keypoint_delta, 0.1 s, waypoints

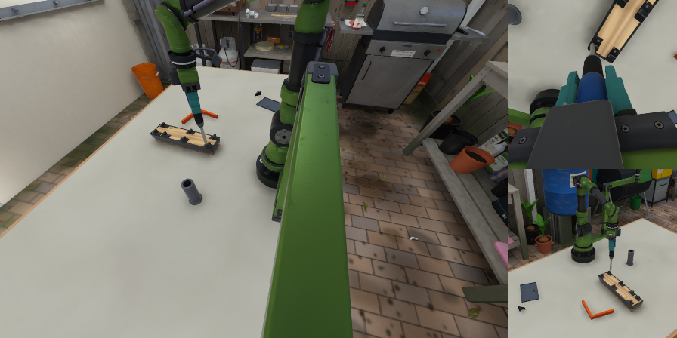R -193 306 504, -5 100 -1, -39 -1 92, 35. Camera 540, 0 78 62, 100 0 0

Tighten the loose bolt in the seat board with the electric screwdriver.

R500498500486499531513500467
